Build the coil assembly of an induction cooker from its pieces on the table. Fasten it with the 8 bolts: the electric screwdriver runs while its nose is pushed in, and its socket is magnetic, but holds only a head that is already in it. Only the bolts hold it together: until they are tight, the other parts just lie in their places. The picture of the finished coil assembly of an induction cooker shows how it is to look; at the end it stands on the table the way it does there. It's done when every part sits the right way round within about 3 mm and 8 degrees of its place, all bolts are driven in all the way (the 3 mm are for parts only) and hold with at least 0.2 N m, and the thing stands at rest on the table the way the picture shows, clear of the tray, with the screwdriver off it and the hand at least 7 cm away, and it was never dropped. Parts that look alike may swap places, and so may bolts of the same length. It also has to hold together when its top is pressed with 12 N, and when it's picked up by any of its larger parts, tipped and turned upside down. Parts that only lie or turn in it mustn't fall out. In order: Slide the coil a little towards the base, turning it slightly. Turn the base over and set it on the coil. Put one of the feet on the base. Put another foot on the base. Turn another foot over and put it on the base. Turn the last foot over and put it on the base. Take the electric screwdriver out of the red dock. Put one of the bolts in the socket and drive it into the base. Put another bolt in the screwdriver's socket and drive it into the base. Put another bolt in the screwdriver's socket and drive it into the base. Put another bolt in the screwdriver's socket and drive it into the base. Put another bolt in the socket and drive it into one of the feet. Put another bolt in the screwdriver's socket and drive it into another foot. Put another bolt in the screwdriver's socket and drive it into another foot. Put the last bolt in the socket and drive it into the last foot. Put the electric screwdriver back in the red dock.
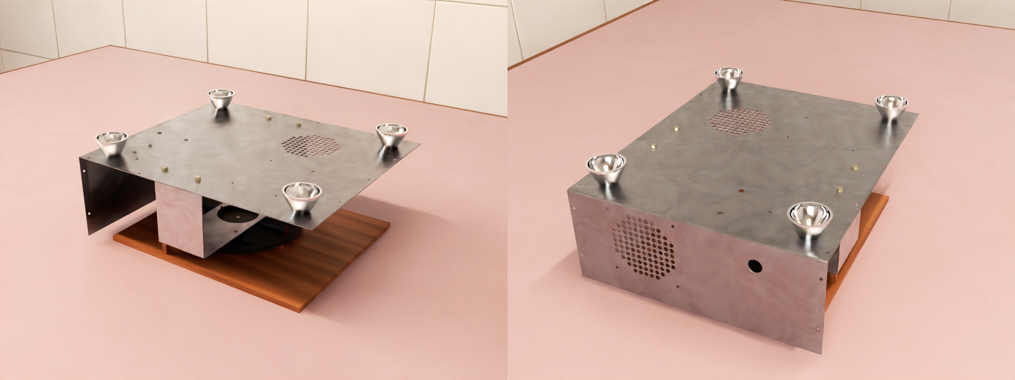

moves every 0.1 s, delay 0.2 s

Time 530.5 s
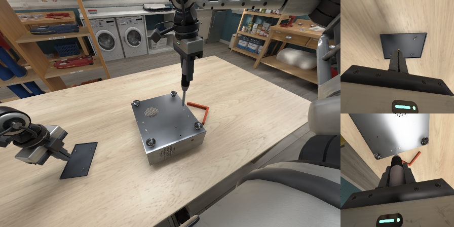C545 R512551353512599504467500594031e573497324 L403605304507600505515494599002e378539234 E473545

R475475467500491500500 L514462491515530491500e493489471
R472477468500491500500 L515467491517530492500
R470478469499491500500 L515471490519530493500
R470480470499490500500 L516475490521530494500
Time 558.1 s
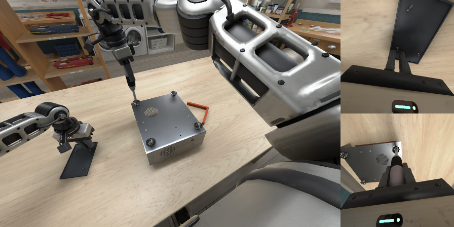C545 R458561367511599507448500586031e513506324 L409619323502600506401503486012e390549251 E473545

R501501498
R502501499
R503501500e502496500
R502501502
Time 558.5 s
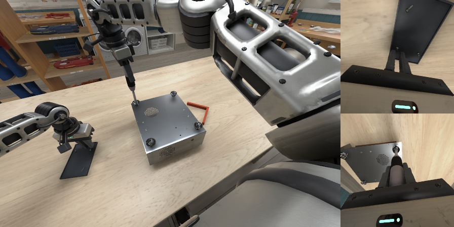C545 R458561366511599507448499586031e513506325 L409619323502600506401503486012e390549252 E473545

R501501503
R498501502
R497501501
R497501499
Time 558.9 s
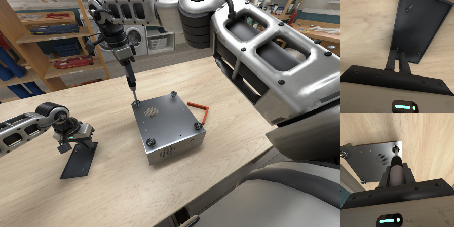C545 R459561367511599506448500586031e513505325 L409619323502600506401503486012e390549252 E473545

R498501497
R500501497
R502501498
R502501500
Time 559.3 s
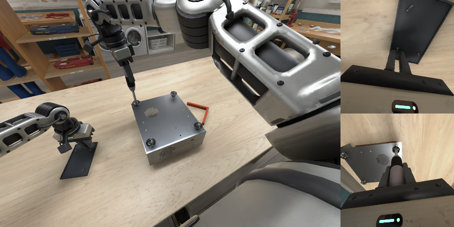C545 R458561366512599507448500586031e512506324 L409619323502600506401503486012e390549252 E473545

R500501501
hold
R500501501
hold
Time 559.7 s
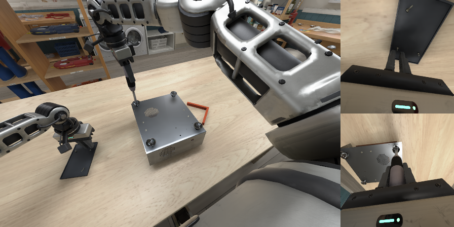C545 R458561366511599507448500586031e513505324 L409619323502600506401503486012e390549252 E473545

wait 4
R500500501
hold
R499500500
R500501500
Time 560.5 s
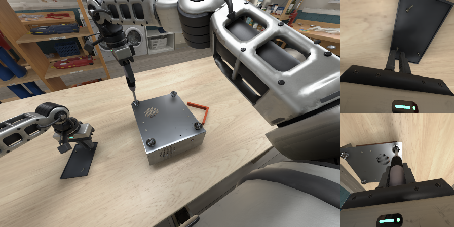C545 R458561366511599507448500586031e513505324 L409619323502600506401503486012e390549252 E473545

R502501500
R503501501
R502501502
R499501502
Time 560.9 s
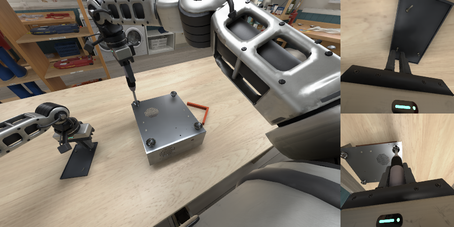C545 R458561366511599507448500586031e514505325 L409619323502600506401503486012e390549252 E473545

R498501502
R497501500
R497501499
R499501498
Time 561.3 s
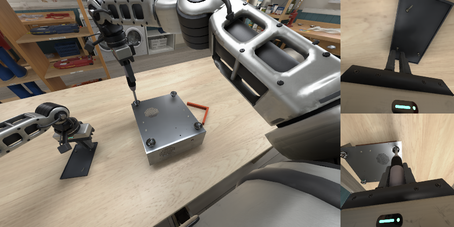C545 R458561367512599507448500586031e513506324 L409619323502600506401503486012e390549252 E473545

R501501497
R503501498
R503501500
R502501503
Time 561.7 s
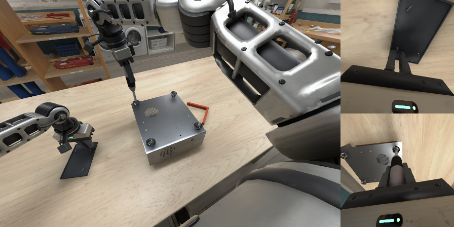C545 R458561366511599508448499586031e513505324 L409619323502600506401503486012e390549252 E473545

R501501504
R499501502
R498501499
hold
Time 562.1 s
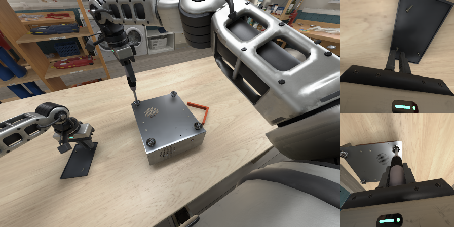C545 R459561367511599506448500586031e514506325 L409619323502600506401503486012e390549252 E473545

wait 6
R499500500
hold
R500500500
hold
R499500501
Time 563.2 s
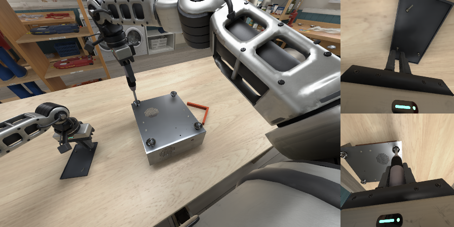C545 R458561367512599507448500586031e513506324 L409619323502600506401503486012e390549252 E473545

R497500501
R497500499
R498500498
R500500498
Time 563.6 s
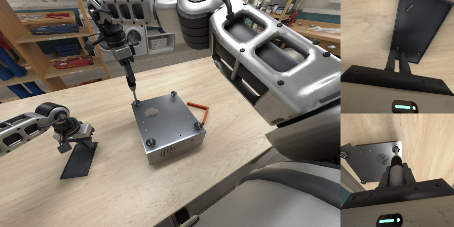C545 R458561367511599507448500586031e512506324 L409619323502600506401503486012e390549252 E473545

R502500498
R503500499
R503500501
R501500503
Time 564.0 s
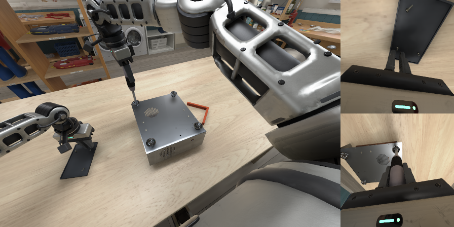C545 R458561366511599507448500586031e513505324 L409619323502600506401503486012e390549252 E473545

R500501504
R498501502
R496501501
R496501499
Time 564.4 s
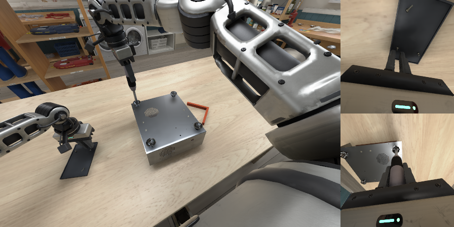C545 R459561367511599506448500586031e513506324 L409619323502600506401503486012e390549252 E473545

R498501497
R501501496
R503501497
R502502500
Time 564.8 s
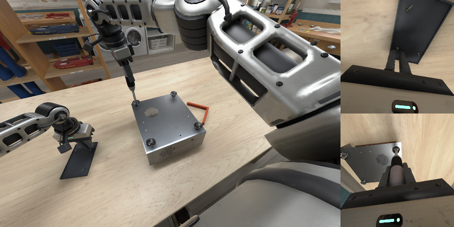C545 R457561367512599508448500586031e512506324 L409619323502600506401503486012e390549252 E473545

R501501502
R500501502
hold
hold
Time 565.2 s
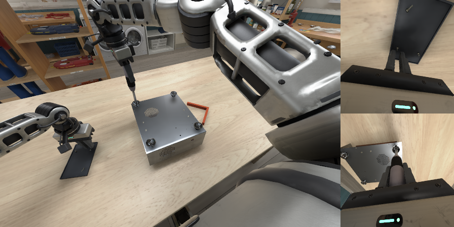C545 R458561366511599507448500586031e513506324 L409619323502600506401503486012e390549252 E473545

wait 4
R501500501
R500500501
R499500501
R499500499
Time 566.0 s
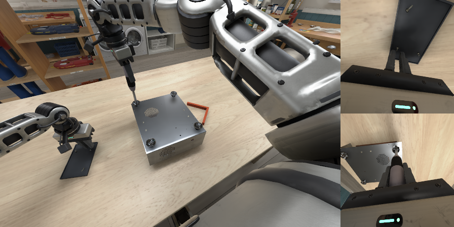C545 R458561367511599507448500586031e513506324 L409619323502600506401503486012e390549252 E473545

R500500498
R502500499
R503500500
R503500502
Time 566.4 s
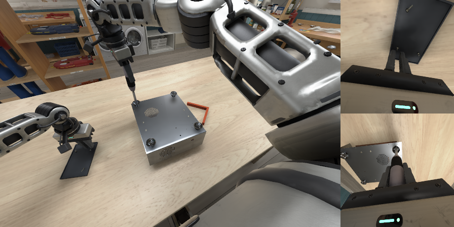C545 R458561366511599507448500586031e513506324 L409619323502600506401503486012e390549252 E473545

R501500503
R499500503
R497500501
R496500500
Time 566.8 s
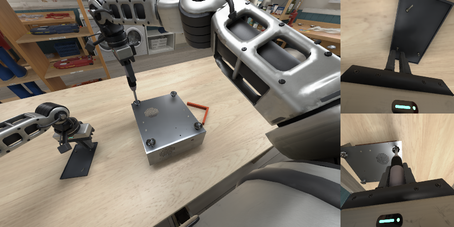C545 R459561367511599506448500586031e514506325 L409619323502600506401503486012e390549252 E473545

R497500498
R499500497
R502500496
R503500498
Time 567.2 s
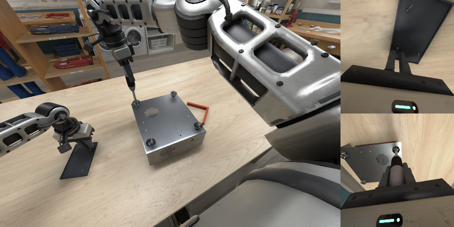C545 R458561367512599507448500586031e512506324 L409619323502600506401503486012e390549252 E473545

R504500500
R502500503
R501500504
R499500502
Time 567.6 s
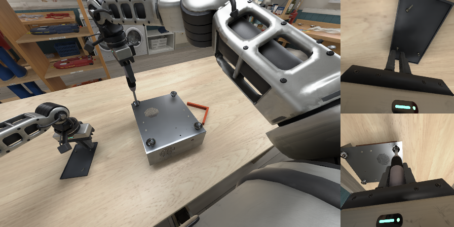C545 R459561366511599507448500586031e514505325 L409619323502600506401503486012e390549252 E473545

R497501499
hold
hold
hold
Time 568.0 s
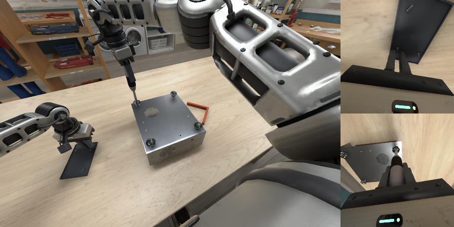C545 R458561367512599507448500586031e513506324 L409619323502600506401503486012e390549252 E473545

hold
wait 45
R500502500 L500501500
R500503500 L500502500
R500505501 L500504500
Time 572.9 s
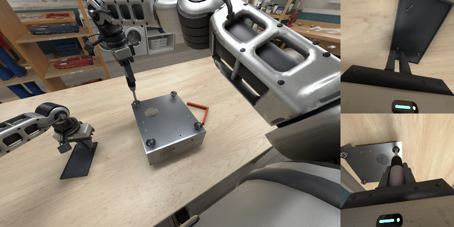C545 R458561367511599507448500586031e513506324 L409619323502600506401503486012e390549252 E473545

R500506501 L500505500500499500500
L500506500
L501506499500499500500
L501505500
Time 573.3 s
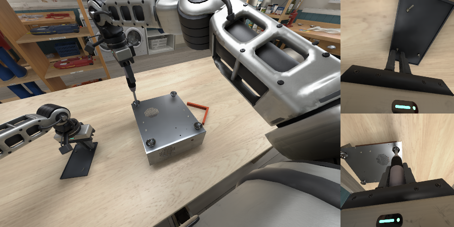C545 R458562367511599507448500586031e513506325 L409621323502600506401503485012e390550252 E473545

L500504501
R500505500
hold
hold
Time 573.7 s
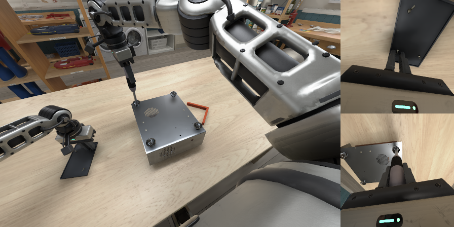C545 R458562367511599507448500586031e513506325 L409622323502600506401503484012e390551252 E473545

L500503501500500500500
L500503501500500500488
hold
R500504501
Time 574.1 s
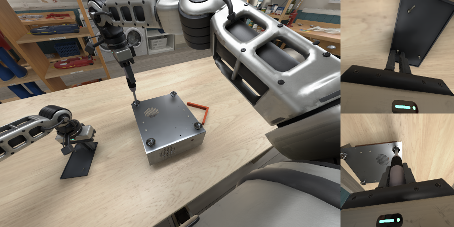C545 R458562367511599507448500586031e513506325 L409622323502600505401502484011e390551252 E473545

hold
hold
hold
hold
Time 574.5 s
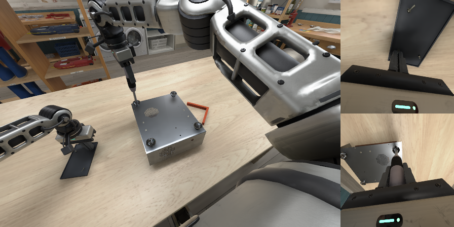C545 R458562367511599507448500586031e513506325 L409622323502600505401502484002e390551252 E473545

hold
R499505501 L500502500
L500500500
R500504500 L500496501
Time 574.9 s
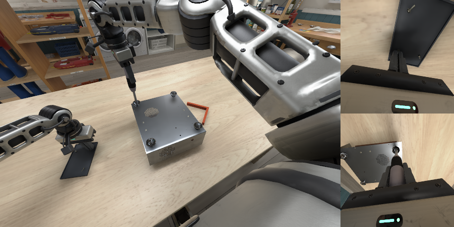C545 R458562367511599507448500586031e513506325 L409622323502600505401502484002e390551252 E473545

L500491501
R500504501 L500488501
L500490500
R500505501 L500494500
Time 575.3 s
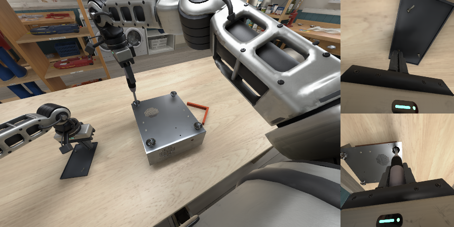C545 R458562367511599507448500586031e513506325 L409619323502600506401503484002e390550252 E473545

hold
hold
hold
hold
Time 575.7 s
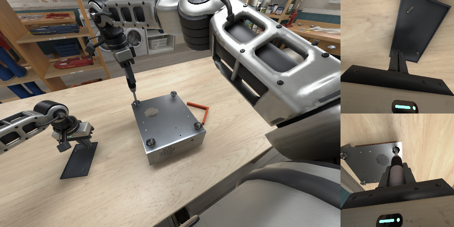C545 R458563367511599507448500586031e513507325 L409617323502600506401503484002e389549252 E473545

hold
hold
R500505501
hold
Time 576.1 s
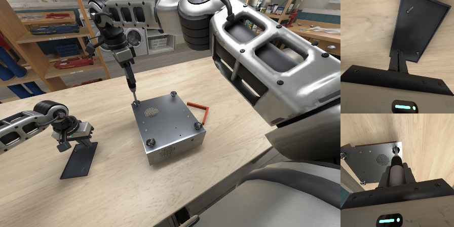C545 R458563367511599507448500586031e513507325 L409617323502600506401503484002e389549252 E473545

hold
hold
hold
hold
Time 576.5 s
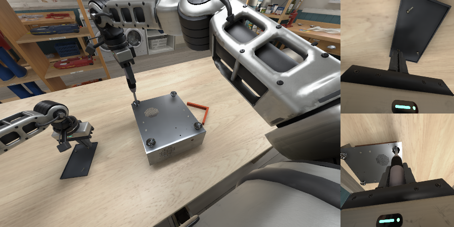C545 R458563367511599507448500586031e513507325 L409617323502600506401503484002e389549252 E473545

hold
hold
hold
hold
